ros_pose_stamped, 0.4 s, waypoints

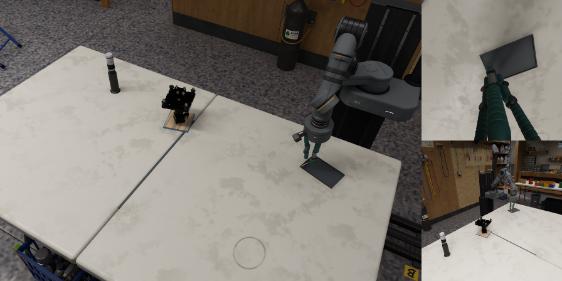R 453 -117 42, -9 5 -99, -4 100 5, 21. Base. Camera 1522 -70 1098, -64 -29 -71, -45 89 4
pose: {position: {x: 0.4530, y: -0.1167, z: 0.0416}, orientation: {x: 0.021, y: -0.998, z: -0.026, w: 0.047}}
gripper: {position: 0.0212}
base: {forward: 0.0000, left: 0.0000, turn_left: 0.000}

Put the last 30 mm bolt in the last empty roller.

pose: {position: {x: 0.4553, y: -0.1181, z: 0.0185}, orientation: {x: -0.028, y: -0.998, z: -0.028, w: 0.044}}
